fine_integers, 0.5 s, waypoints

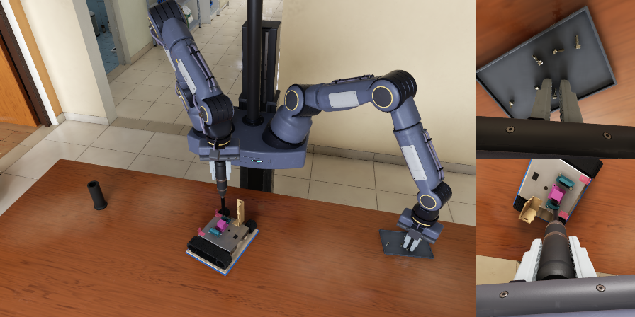R 415 -1 242, 0 0 -100, 26 -97 0, 32. L 359 594 16, 0 0 -100, 46 89 -1, 9. Base. Camera 1143 244 915, -76 -20 -62, -24 97 -1
41550,-107,24186,-31123,-4053,23,3157,35934,59391,1644,-7410,-30504,82,935,0,0,0

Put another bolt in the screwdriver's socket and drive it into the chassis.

41462,-120,23868,-31122,-4052,22,0,35913,59368,1426,-7409,-30509,70,968,0,4,0
